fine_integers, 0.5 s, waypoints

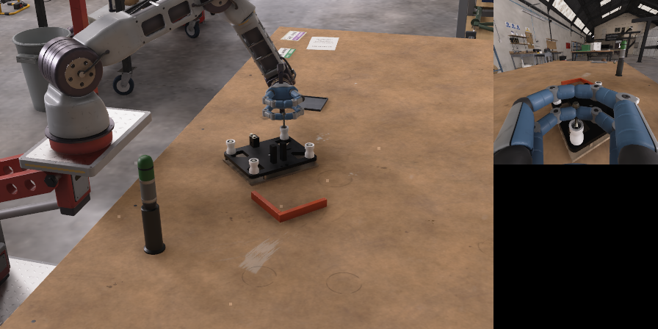R 762 265 108, 32 -95 0, -95 -32 0, 0, tips 19 -7 129, 18 5 129, -18 7 130, -18 -7 130. Base. Camera 1272 -1524 928, -29 84 -46, 95 31 -4
76162,26509,10817,14434,-10392,14439,0,1860,-652,12884,1842,467,12868,-1842,681,12998,-1842,-682,13007,0,0,0

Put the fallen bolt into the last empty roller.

76159,26508,10435,14435,-10394,14439,39,1858,-226,12601,1842,-236,12475,-1842,-211,12406,-1842,340,12390,1,2,1
